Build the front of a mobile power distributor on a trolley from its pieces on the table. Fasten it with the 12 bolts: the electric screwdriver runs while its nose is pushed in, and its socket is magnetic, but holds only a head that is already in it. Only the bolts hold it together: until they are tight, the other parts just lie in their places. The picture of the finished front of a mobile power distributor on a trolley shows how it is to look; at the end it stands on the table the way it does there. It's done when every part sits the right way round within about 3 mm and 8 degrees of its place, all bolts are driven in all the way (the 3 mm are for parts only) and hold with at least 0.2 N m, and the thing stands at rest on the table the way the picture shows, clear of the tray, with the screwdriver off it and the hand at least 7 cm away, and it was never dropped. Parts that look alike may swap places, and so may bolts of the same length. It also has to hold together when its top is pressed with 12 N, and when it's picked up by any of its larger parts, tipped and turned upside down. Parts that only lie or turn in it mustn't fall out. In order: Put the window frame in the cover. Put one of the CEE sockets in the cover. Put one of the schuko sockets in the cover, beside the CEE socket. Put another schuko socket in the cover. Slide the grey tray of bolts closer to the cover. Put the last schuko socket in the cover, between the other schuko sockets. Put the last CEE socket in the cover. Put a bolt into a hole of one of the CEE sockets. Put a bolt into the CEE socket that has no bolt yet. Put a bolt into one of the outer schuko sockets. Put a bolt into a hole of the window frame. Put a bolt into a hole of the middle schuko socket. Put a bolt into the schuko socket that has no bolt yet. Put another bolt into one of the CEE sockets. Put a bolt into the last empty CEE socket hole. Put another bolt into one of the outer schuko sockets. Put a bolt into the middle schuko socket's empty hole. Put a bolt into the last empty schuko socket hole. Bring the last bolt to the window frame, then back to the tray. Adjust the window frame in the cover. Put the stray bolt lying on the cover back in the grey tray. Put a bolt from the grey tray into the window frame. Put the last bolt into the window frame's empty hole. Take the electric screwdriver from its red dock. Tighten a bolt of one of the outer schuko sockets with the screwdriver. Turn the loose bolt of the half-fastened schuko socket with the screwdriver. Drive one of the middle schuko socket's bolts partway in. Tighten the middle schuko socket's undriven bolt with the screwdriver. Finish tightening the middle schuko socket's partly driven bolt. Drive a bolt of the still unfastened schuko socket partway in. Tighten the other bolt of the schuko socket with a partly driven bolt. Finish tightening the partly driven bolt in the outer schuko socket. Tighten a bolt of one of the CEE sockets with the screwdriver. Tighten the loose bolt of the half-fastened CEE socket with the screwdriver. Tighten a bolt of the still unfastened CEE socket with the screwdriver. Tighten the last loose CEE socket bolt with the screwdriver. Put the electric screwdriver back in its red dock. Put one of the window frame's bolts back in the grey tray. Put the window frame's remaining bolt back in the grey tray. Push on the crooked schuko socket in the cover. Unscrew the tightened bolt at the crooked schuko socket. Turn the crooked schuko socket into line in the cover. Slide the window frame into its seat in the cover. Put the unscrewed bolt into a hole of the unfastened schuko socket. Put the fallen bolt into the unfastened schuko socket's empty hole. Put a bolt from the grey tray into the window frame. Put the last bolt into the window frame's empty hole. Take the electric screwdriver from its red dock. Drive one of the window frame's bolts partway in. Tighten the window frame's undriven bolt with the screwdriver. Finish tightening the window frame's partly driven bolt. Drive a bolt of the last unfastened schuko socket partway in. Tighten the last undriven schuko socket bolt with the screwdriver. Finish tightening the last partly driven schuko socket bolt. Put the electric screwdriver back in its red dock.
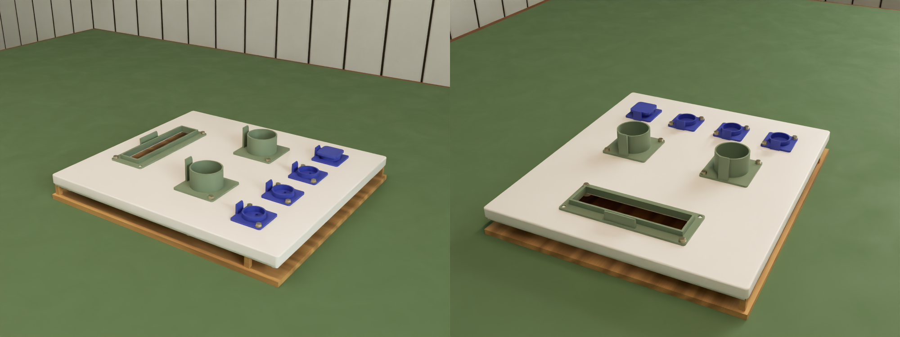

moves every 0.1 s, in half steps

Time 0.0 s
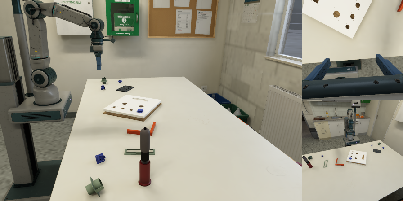C520 R429571573499600500518500402110e343494583

hold
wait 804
R500500500500500500460
R505504493500500500460
R509510483500500500460
R520518465500502497487
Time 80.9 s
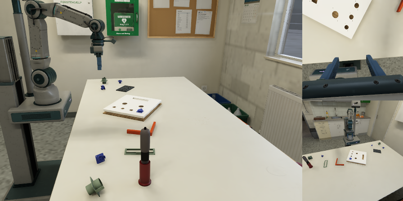C520 R430573570499600500518500402057e344494583

R530526450502502496500
R539534436502504496500
R547538427500504494500
R547540421499504493500
R544542418500502494500
